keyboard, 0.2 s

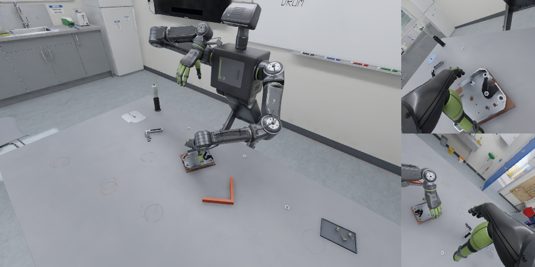R -36 355 859, 0 100 1, -66 1 -75, 96, tips 15 -12 123, 21 106 124, 4 106 125, -13 107 122, -28 104 102. L -2 674 662, -1 100 0, 34 0 -94, 96, tips 15 28 114, 21 -121 114, 4 -122 115, -13 -123 111, -28 -117 93. Base. Camera 714, 1 63 78, 100 -2 0

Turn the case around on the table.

L> f9
